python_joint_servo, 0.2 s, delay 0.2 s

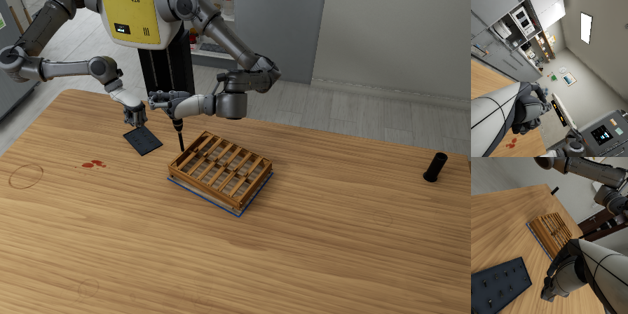R joints 68 27 -78 123 39 -64 27, 488 138 878, 27 -2 -96, 13 99 1, 0, tips 18 42 122, 19 61 124, 7 47 78, -11 44 71. L joints 23 59 6 98 141 -68 36, 563 302 1124, -41 -91 5, -91 41 2, 0, tips 25 -82 121, 25 -87 104, 5 -37 70, -13 -37 67. Torso joints 669. Base. Camera 1395 764 1816, -66 -18 -73, -25 97 -1
right.servo_j([1.182, 0.469, -1.363, 2.140, 0.686, -1.117, 0.468])
right.gripper.move(0.000)
right.move_thumb(0.018, 0.042, 0.122)
right.move_index(0.019, 0.061, 0.124)
right.move_middle(0.007, 0.047, 0.078)
right.move_ring(-0.011, 0.044, 0.071)
left.servo_j([0.403, 1.023, 0.109, 1.719, 2.454, -1.187, 0.624])
left.gripper.move(0.000)
left.move_thumb(0.025, -0.082, 0.121)
left.move_index(0.025, -0.087, 0.104)
left.move_middle(0.005, -0.037, 0.070)
left.move_ring(-0.013, -0.037, 0.067)
torso.move(0.669)
base.move(0.000, 0.000, 0.000)

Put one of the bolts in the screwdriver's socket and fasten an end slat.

right.servo_j([1.091, 0.475, -1.289, 2.084, 0.835, -1.087, 0.623])
right.move_thumb(0.018, 0.041, 0.122)
right.move_index(0.019, 0.060, 0.124)
right.move_middle(0.007, 0.047, 0.079)
left.servo_j([0.424, 1.033, 0.147, 1.476, 2.409, -1.232, 0.534])
left.move_thumb(0.028, -0.095, 0.110)
left.move_index(0.025, -0.080, 0.104)
left.move_middle(0.005, -0.041, 0.065)
left.move_ring(-0.013, -0.038, 0.064)
torso.move(0.667)
